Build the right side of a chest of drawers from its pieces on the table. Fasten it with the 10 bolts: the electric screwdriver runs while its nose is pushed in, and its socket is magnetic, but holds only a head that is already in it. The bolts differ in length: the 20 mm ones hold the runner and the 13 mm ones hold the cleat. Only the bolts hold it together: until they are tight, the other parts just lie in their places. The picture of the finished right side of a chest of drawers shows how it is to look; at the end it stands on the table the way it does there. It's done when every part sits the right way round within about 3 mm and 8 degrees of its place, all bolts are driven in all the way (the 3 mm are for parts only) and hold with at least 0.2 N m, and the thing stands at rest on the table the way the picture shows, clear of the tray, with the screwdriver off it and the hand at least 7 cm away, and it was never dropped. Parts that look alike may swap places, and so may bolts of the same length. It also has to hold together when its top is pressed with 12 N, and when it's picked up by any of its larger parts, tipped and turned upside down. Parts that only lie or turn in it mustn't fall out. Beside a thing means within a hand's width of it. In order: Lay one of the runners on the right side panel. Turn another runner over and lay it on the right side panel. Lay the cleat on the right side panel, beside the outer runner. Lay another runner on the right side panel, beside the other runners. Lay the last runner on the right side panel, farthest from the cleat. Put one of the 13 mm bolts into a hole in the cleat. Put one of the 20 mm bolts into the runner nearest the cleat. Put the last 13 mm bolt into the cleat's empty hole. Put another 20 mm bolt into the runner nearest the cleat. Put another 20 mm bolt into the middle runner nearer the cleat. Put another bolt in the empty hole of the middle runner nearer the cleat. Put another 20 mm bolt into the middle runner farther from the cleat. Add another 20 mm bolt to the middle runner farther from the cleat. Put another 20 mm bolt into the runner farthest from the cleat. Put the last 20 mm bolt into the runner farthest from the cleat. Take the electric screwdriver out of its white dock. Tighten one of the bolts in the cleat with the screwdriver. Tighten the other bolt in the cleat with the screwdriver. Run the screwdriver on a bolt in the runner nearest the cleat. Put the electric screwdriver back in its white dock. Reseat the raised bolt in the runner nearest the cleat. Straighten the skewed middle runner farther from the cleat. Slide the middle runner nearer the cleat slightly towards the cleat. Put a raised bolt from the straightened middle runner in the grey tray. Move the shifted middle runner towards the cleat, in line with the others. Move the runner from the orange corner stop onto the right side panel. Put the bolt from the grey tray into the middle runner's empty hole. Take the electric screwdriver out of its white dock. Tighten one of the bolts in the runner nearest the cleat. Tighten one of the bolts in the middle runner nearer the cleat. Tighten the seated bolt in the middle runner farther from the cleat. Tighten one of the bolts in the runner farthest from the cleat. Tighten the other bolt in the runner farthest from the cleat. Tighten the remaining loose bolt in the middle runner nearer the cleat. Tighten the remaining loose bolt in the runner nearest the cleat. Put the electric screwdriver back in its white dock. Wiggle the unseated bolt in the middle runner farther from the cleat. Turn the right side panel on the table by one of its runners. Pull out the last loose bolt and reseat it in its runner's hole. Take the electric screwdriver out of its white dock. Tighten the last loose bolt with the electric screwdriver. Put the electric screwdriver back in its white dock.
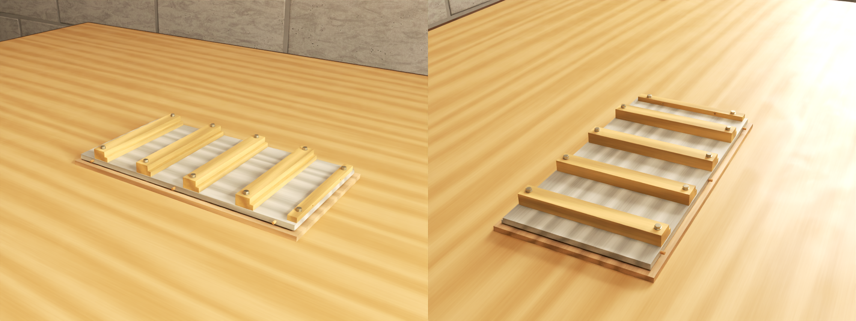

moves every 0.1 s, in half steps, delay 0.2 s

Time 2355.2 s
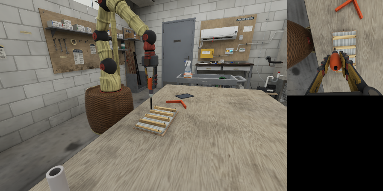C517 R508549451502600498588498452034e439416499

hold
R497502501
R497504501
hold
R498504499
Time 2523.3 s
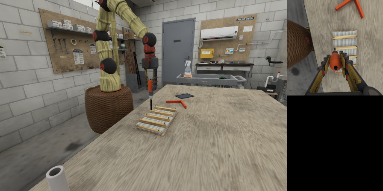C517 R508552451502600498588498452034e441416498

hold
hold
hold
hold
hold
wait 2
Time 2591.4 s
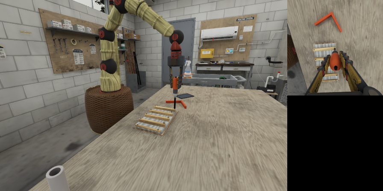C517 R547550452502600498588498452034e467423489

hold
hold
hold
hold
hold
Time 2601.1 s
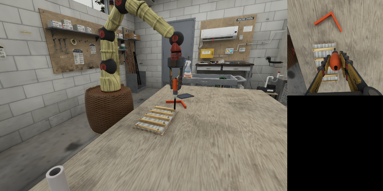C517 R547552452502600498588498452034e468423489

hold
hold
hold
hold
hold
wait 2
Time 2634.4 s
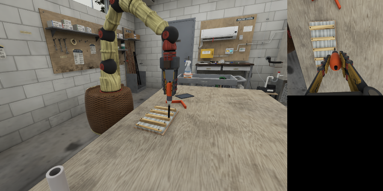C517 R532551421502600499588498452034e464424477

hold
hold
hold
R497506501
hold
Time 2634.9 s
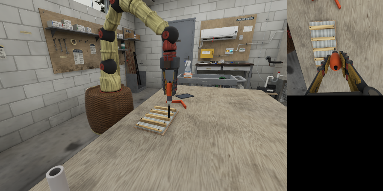C517 R532551421502600499588498452034e464424477

hold
R497506503
hold
hold
hold
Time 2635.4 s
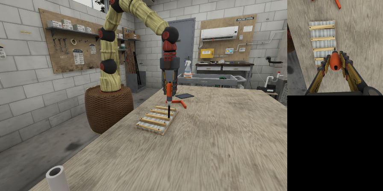C517 R532551421502600499588498452034e464424477

R496506500
R495506502
hold
R497506503
R497506501
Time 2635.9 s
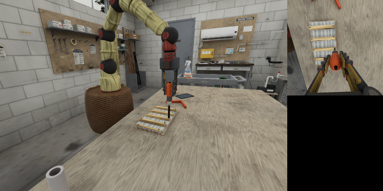C517 R532551421502600499588497452034e464424477

hold
hold
R497506503
hold
hold
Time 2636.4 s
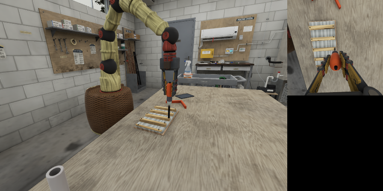C517 R532552421502600499588498452034e464425477

hold
hold
hold
hold
hold
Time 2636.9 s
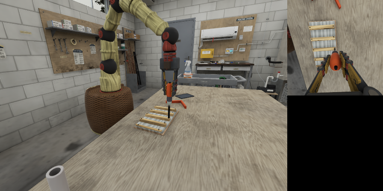C517 R532552421502600499588498453034e464425477

R497506501500502500500
hold
hold
hold
hold
hold
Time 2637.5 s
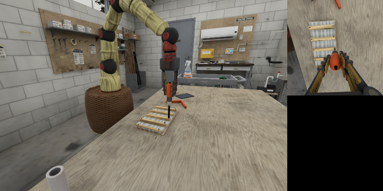C517 R532552421502600499588498452034e464425477

hold
hold
hold
hold
hold
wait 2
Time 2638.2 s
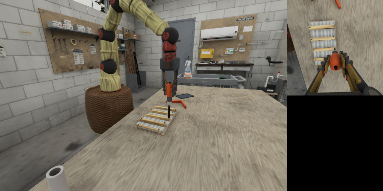C517 R532552421502600499588498452034e464425477

hold
R496502500
R497498501
R492494503498500495500
R483494504496500488500
R472494506495500479500
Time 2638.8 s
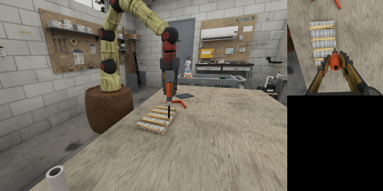C517 R532551421502600499588498452034e464425477

R467496509495500474500
R464498510494500472500
R462500509493500474500
R463500507494502476500
R466500506495502479500
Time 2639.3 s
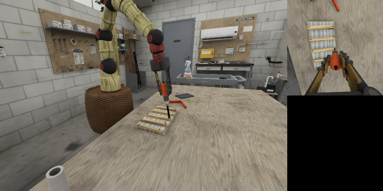C517 R525551422521598495586479453034e452420484

R470496506495500485500
R479494505497500490500
R490488503499500497500
R497484501501500503500
R503476493503500510500
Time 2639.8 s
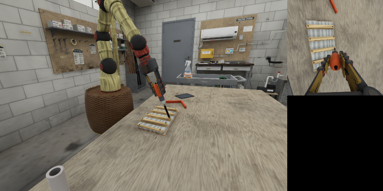C517 R518552424538592490580462454034e442420491

R507472481503500514500
R511472461505500521500
R513476443506500528500
R514482430508500531500
R513488428506500530500
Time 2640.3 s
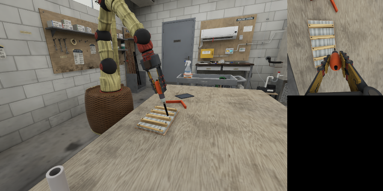C517 R519547420528596493584472453034e445418488

R508494441503500525500
R504500461502500518500
R500504483500500511500
R500504496
R499502502
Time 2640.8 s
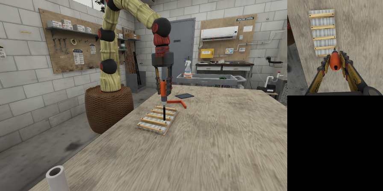C517 R522546404504600499588496452034e459424472

hold
hold
hold
hold
hold
hold
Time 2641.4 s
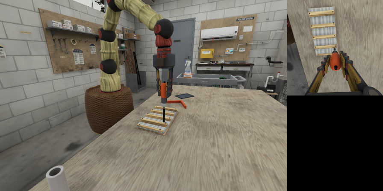C517 R522547403502600498588497452034e461425471

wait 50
R501494503
R505496504
R510496508
R513498511
R510498512
R505500508
R500500504
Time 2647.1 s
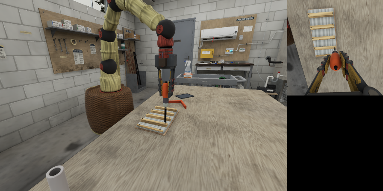C517 R525547404502600498588498452034e462425471

hold
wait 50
R499496504
R499498504
R499498504
R499498504
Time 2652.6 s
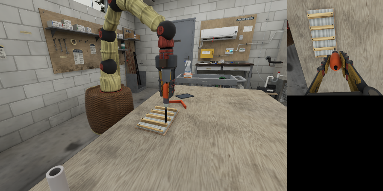C517 R525548405502600498588497452034e462425471

R499498502
hold
hold
hold
hold
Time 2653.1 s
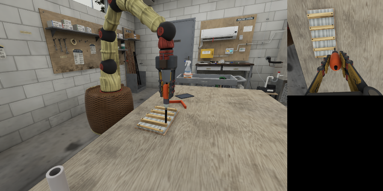C517 R525549405502600498588497452034e462425471

hold
hold
hold
hold
hold
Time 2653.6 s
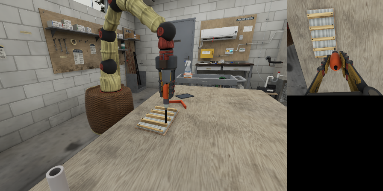C517 R525549405502600498588497452034e462426471

hold
hold
hold
hold
hold
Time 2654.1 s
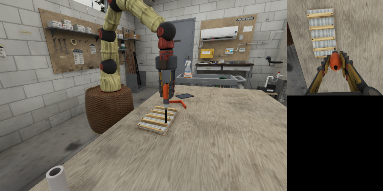C517 R525549405502600498588497452034e462426471

hold
hold
hold
hold
hold
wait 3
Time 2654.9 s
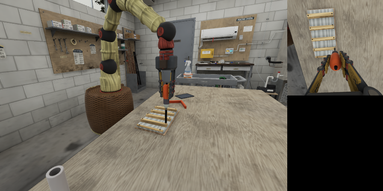C517 R525549405502600498588497452034e462426471

hold
hold
hold
hold
hold
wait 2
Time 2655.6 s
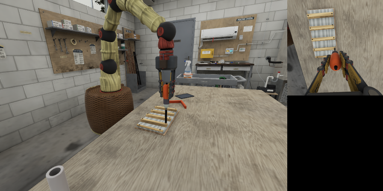C517 R525549405502600498588497452034e462426471

hold
hold
hold
hold
hold
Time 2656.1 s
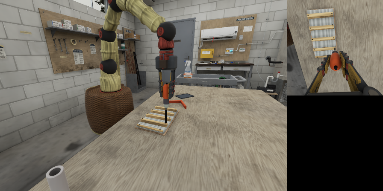C517 R525549405502600498588497452034e462426471

hold
hold
hold
hold
hold
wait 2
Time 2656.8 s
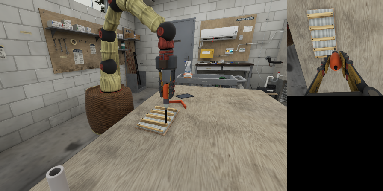C517 R525549405502600498588497452034e462426471

hold
hold
hold
hold
hold
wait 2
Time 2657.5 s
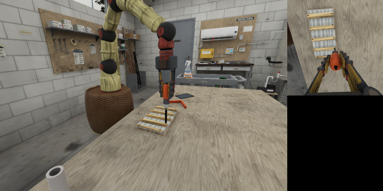C517 R525549405502600498588497452034e462426471

hold
hold
R499496504
hold
R497498503
R497498501
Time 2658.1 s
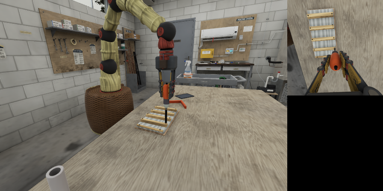C517 R525549405502600498588497452034e462426471

hold
R499500502
hold
R497500503
R497502503
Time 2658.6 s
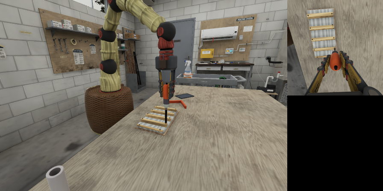C517 R525549405502600498588497452034e463426471

hold
hold
R497502501
hold
hold
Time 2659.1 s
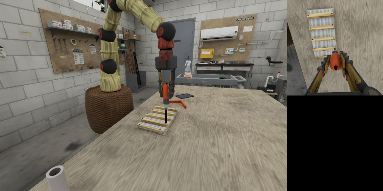C517 R525549405502600498588497452034e462426471

R497504503
hold
R499504504
hold
hold
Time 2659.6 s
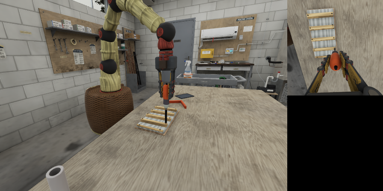C517 R525550405502600498588497452034e463426471

hold
hold
hold
hold
hold
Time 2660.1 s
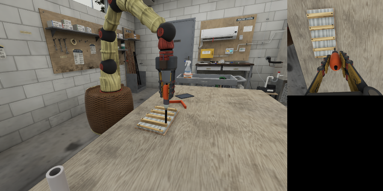C517 R525550405502600498588497452034e463426471

hold
hold
hold
hold
hold
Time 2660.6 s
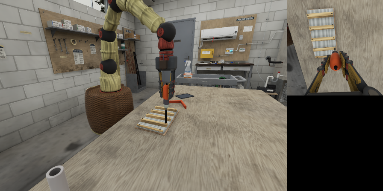C517 R525550405502600498588497452034e463426471

hold
hold
hold
hold
hold
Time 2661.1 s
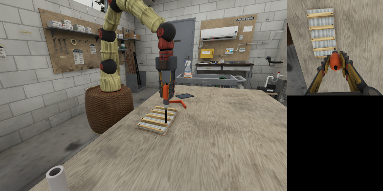C517 R525550405502600498588497452034e463426471

hold
hold
hold
hold
hold
